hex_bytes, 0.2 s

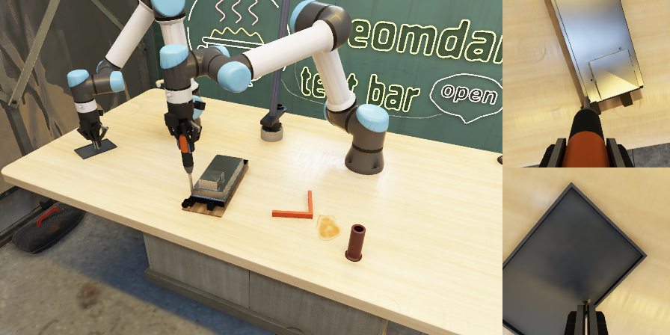R -637 764 1376, 3 100 -1, 100 -3 -9, 2. L -205 580 1040, 2 100 1, 82 -1 -58, 35. Camera 811, 0 54 84, 100 0 0

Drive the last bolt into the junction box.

74D9407BE6F17AD9A0FFF7FD7FD80A800800800B4E
